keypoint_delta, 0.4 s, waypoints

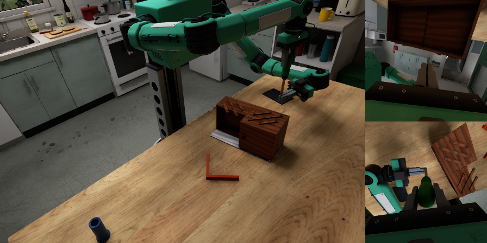R 384 425 876, 0 100 0, -88 0 -48, 34. L 392 593 880, -92 15 -36, 37 0 -93, 2. Base. Camera 1544, -6 61 79, 100 10 0

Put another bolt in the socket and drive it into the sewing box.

R500508500469501482528500515 L500498501498500503501500495 B500501500
